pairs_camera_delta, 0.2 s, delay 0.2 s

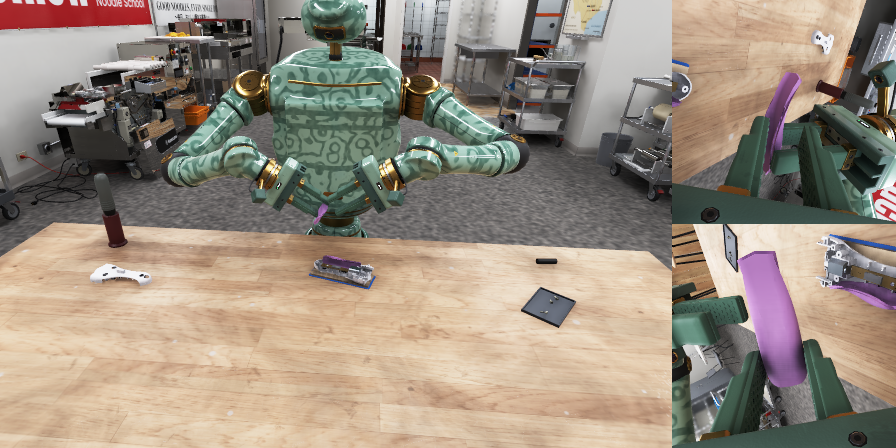R -36 -40 946, 84 52 19, -54 73 41, 30. L 2 -43 900, -85 43 30, -52 -78 -34, 24. Base. Camera 1326, 1 -89 -45

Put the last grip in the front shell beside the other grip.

R: position x=+0 y=+0 z=+0 grip=-3 | L: position x=-8 y=+5 z=+3 rotation rx=+0.3 ry=+0.0 rz=-0.1 grip=-2
